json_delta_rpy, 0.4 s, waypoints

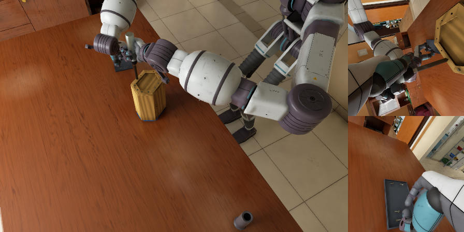R 748 -294 39, -1 -1 -100, -70 -72 2, 0, tips 24 43 133, 27 73 136, 9 54 93. L 820 -28 321, 80 -44 -42, 52 85 8, 0, tips 85 -117 98, 31 -42 86, 7 -40 72. Base. Camera 962 710 1008, -26 -49 -83, -89 46 1

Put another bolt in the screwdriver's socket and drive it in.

{"right": {"position": {"x": 5.6, "y": -6.0, "z": -18.1}, "rotation": {"roll": 0.0, "pitch": 0.0, "yaw": 0.5}, "thumb": {"thumb_x": 0.0, "thumb_y": 0.4, "thumb_z": 0.0}, "index": {"index_x": 0.0, "index_y": -0.1, "index_z": 0.0}, "middle": {"middle_x": -0.7, "middle_y": 0.2, "middle_z": -0.1}}, "left": {"position": {"x": 0.0, "y": 0.0, "z": -4.6}, "rotation": {"roll": 0.0, "pitch": -0.1, "yaw": 0.0}, "thumb": {"thumb_x": -1.9, "thumb_y": -0.6, "thumb_z": 0.7}, "index": {"index_x": 0.5, "index_y": -0.7, "index_z": -6.1}, "middle": {"middle_x": 0.1, "middle_y": -5.6, "middle_z": -2.3}}, "base": {"forward": 0.0, "left": 0.2, "turn_left": 0.0}}
